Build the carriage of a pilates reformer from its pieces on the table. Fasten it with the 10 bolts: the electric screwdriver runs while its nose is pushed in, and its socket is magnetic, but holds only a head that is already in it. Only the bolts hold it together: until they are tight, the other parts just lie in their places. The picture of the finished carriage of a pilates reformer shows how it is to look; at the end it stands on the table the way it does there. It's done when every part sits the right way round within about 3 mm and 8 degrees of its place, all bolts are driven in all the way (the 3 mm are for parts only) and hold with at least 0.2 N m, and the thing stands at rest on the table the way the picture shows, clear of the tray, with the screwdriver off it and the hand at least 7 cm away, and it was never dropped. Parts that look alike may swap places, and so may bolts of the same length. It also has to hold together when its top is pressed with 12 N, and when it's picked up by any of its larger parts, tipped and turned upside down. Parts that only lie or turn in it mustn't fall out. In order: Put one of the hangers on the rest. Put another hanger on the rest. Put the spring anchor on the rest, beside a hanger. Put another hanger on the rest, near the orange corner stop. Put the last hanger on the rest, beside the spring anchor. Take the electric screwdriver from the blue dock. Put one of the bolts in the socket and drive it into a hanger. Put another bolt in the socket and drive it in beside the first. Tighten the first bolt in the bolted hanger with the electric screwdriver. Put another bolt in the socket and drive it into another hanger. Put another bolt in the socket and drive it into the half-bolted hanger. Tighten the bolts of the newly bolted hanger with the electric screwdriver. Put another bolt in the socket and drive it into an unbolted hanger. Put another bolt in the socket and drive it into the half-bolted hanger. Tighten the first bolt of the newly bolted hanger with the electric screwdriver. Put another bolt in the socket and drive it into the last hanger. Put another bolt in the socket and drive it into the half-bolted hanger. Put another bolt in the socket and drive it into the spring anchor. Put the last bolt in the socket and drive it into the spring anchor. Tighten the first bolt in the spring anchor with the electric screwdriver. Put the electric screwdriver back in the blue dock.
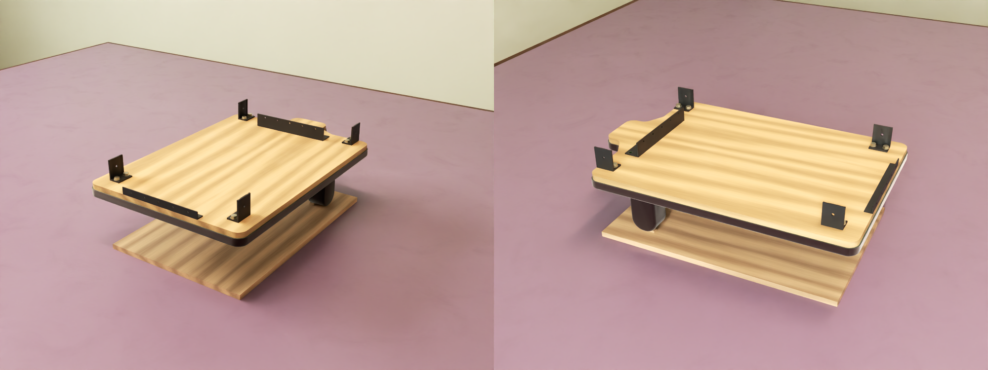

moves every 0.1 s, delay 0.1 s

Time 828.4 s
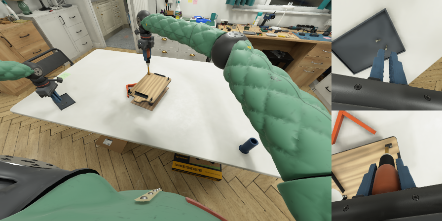C550 R469597450496600501550501587034e556542353 L326638390500600499515499401010e314518280

R501497499501503500500
R502497498501503500500
R502497498501504500500
R502496498501503500500
R501497499501502499500
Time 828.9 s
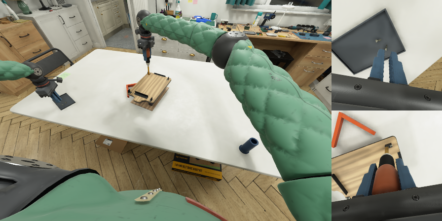C550 R469597450496600501555501583034e556541353 L326638390500600499515499401010e314518280

R501497499
hold
hold
hold
hold
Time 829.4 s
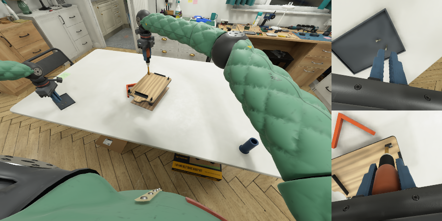C550 R469596450497600501556501583034e556541353 L326638390500600499515499401010e315518280

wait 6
R502500498
R502506498
R502508498
R502501499
R501498498500500500500
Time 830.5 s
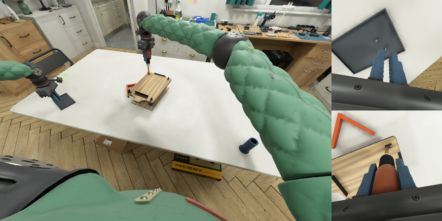C550 R469598450496600502555500583034e556542353 L326637390500600500515500401010e314518280

hold
hold
L501497498
hold
hold
